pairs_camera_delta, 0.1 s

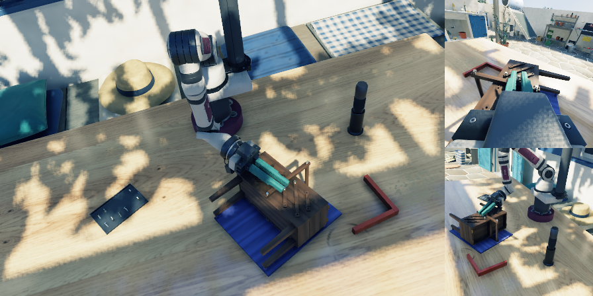R 146 89 986, 76 55 -34, -65 61 -45, 10. Camera 947, -14 -66 -74

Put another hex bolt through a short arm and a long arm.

grip=+11
